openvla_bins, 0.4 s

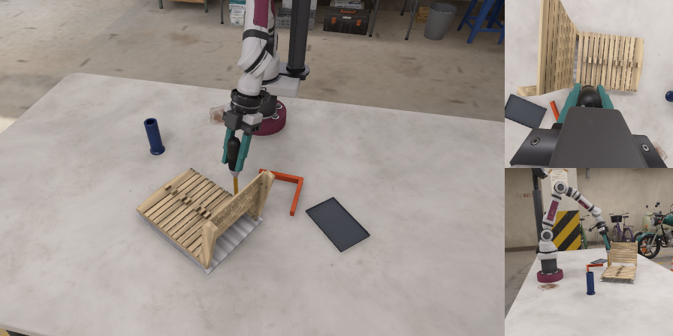R -47 -14 845, -21 84 49, -77 -45 45, 31. Camera 765, -1 -71 -70

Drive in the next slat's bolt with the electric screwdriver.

128 128 128 128 128 128 0
